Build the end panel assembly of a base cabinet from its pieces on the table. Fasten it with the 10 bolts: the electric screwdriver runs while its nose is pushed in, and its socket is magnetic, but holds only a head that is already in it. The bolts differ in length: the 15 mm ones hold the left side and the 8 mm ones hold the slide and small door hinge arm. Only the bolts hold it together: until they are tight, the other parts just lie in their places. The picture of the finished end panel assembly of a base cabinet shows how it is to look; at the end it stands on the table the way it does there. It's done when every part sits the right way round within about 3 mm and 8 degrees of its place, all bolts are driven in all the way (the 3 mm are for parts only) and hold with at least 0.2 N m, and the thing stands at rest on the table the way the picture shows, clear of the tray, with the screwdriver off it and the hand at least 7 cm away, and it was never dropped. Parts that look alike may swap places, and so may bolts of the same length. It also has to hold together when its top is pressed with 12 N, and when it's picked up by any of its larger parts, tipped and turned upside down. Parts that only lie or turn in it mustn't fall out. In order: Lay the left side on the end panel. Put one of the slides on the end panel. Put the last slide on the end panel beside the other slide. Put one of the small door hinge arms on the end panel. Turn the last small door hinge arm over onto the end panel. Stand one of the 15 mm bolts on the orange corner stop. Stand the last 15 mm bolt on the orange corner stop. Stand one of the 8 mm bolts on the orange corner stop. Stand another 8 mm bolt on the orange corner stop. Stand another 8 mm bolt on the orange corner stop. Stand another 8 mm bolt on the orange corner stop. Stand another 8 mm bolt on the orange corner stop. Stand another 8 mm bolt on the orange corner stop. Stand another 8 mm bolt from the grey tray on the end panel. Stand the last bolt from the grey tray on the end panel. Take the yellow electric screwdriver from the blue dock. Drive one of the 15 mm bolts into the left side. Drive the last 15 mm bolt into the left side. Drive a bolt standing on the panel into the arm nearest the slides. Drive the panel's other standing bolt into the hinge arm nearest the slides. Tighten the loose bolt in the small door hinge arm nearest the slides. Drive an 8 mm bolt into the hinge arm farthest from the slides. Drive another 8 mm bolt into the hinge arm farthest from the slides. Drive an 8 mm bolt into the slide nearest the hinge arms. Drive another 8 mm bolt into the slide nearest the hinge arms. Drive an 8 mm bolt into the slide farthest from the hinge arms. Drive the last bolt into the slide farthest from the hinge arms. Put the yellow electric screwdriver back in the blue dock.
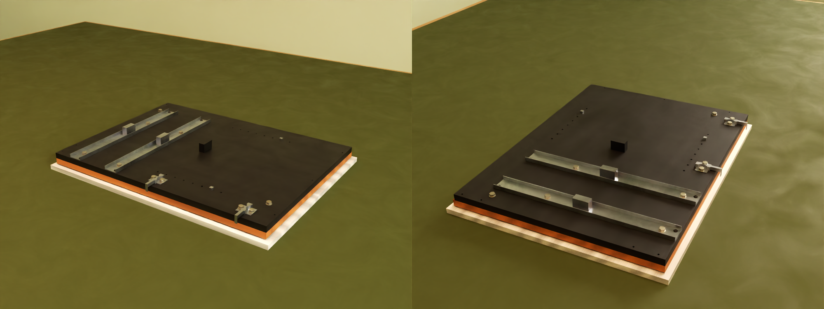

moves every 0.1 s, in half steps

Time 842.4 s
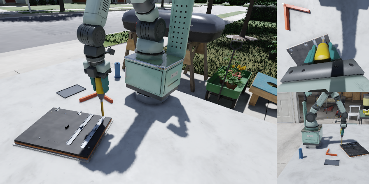C528 R461588413505599513592500460039e483461441

hold
R500500500
R498502502
R498504502
hold
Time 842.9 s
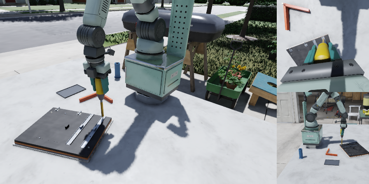C528 R461589413505599513592500460039e482461441

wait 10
R500500500
R500504500
R500506500
R500506500
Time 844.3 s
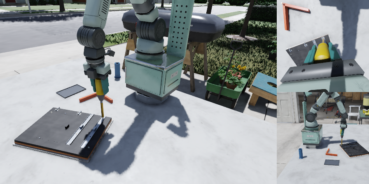C528 R461590413505599513592500460039e482462440

R500506500
R500506500
R500508500
R500508500
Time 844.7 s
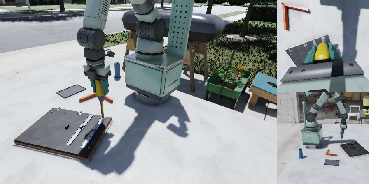C528 R461591413505599513592500460039e481462439

R500508500
hold
hold
hold
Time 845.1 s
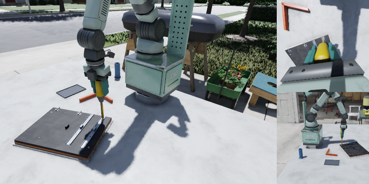C528 R461592413505599513592500460039e481463439

hold
hold
hold
R500506502
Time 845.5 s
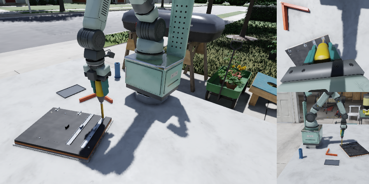C528 R461592413505599513592500460039e481463439

hold
hold
hold
R500506500
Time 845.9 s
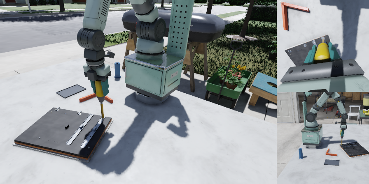C528 R461592413505599512592500460039e481463439

hold
hold
hold
hold
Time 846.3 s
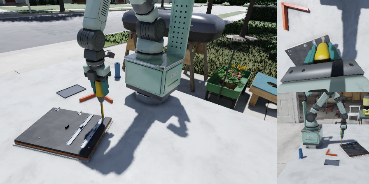C528 R461592413506599513592500460039e481463439

hold
hold
hold
hold
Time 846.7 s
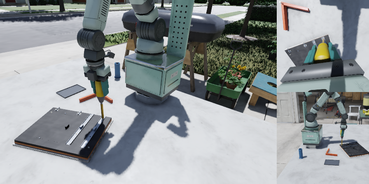C528 R461592413506599513592500460039e481463439

R500506500
hold
hold
hold
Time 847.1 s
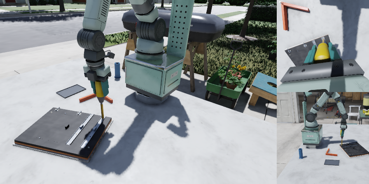C528 R461592413506599513592500460039e481463439

hold
hold
hold
R500506502
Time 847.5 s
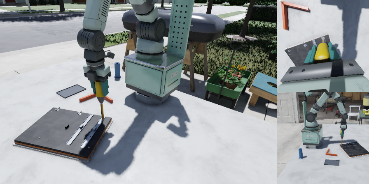C528 R461592413505599512592500461038e481463439

hold
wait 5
R502506502
hold
hold
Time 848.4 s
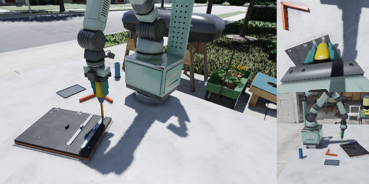C528 R461592413505599512592500460038e481463439

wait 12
R500502502
R500498502
R500492502
R500484504
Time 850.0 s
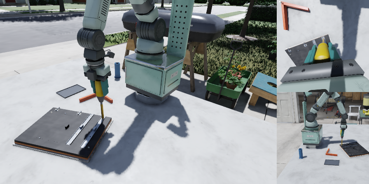C528 R461591413505599512592500460038e481462439

R500472508
R491464514502502500500
R479462525
R466466545500504500500
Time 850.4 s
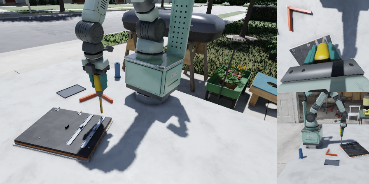C528 R459585416505599513591500459038e483459445

R457472566500506500500
R452478580500508500500
R452480586500508500500
R454486596502508500500
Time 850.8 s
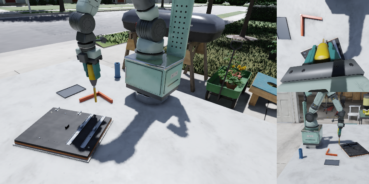C528 R449580433506599512589500454038e482455455

R459494602502508500500
R471500607500508500500
R483504607500508500500
R493510606502508500500
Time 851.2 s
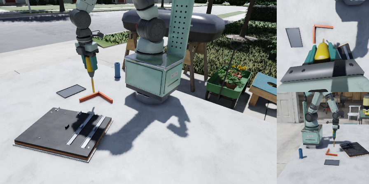C528 R443580455507599512586500449038e480453465

R498516600502508500500
R500518584500508500500
R501518566500506500500
R502514544
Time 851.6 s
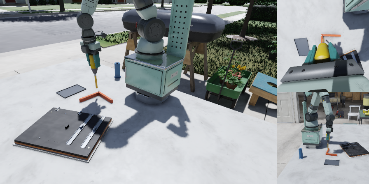C528 R443584474508599511583500444038e476454471

R501508522502502500500
R500504508
hold
hold
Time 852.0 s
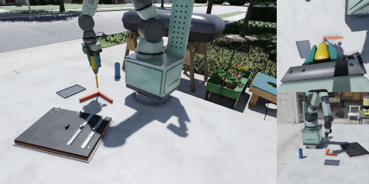C528 R443586477508599512583500444038e474455472

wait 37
R500500500
R502508504
R506518506498500502500
R508518506
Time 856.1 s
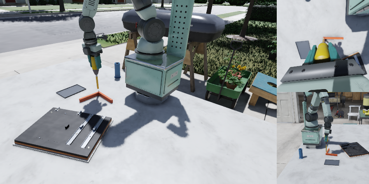C528 R443588477508599512583500444038e472455472

R504510504
hold
R500498500
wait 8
R500500500
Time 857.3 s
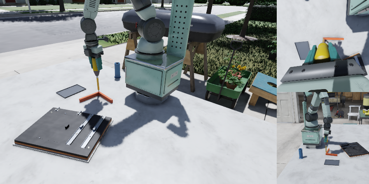C528 R444589478507599511583500444038e471456472

hold
R500500500
R500500500
hold
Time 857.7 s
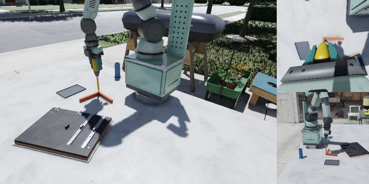C528 R444590478507599511583500444038e471456472

R500500500
hold
R500500500
R500500500
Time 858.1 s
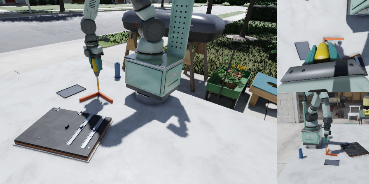C528 R444590478507599511583500444038e471457472

R500500500
R500500500
R500500500
R500498500
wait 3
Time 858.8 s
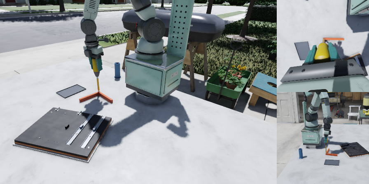C528 R444590478507599511583500444038e470457472

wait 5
R500496500
R500492500
R500488500
R498484498
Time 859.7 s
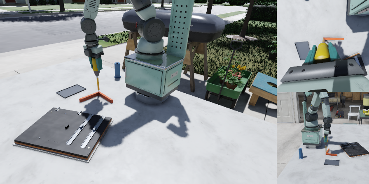C528 R444589478507599511583500444038e472456472

R496476496
R494468490
R487464473
R480464453
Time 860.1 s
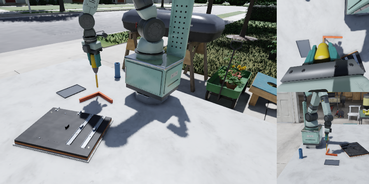C528 R442583475507599511583500444038e477453472

R473468429
R470472411
R476476403
R486480401
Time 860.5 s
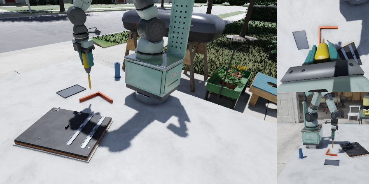C528 R437577457507599512583500444038e479453466

R498488402
R510494400
R524498401
R534500399
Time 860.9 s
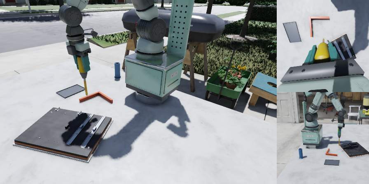C528 R439576436507599512583501444038e479455458

R540500402
R542500408
R540504406
R534510401
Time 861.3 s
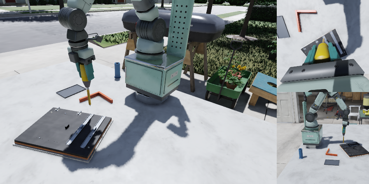C528 R447577415507599512583501444038e481458448

R525512397
R517512397
R512516404
R512522416
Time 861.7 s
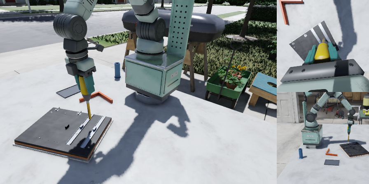C528 R452580393507599512583501444038e481465435

R509526436
R508526454
R503524476
R500522490
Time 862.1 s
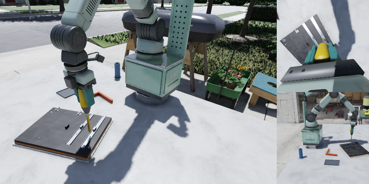C528 R453586383507599512583501444038e479472427

R498514498
R500508500
hold
hold
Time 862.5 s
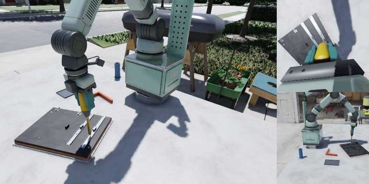C528 R453589383507599512583501444038e479473426

R500498500
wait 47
R500500500498500500500
R500502500
hold
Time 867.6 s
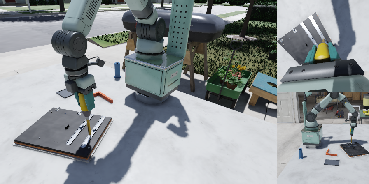C528 R453589383507599511583500444038e479473426

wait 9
R500500500
R500502500
R500506500
R500506500
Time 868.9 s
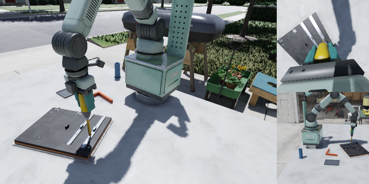C528 R453590383507599511583500444038e478474426

R500506500
R500506500
R500506500
R500508500
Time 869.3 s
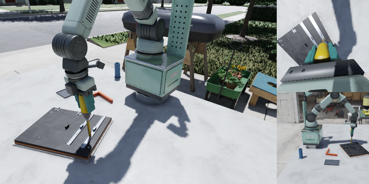C528 R453591382507599511583501444038e478474426

R500510502
hold
hold
hold
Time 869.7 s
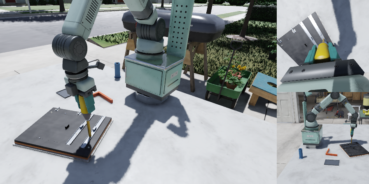C528 R453592383507599511583500444038e478474425

hold
hold
hold
hold
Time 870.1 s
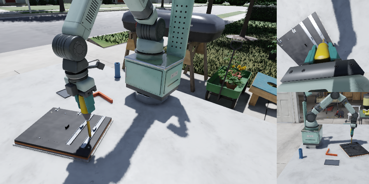C528 R453592383507599511583500444038e478474425

hold
R500508500
hold
hold
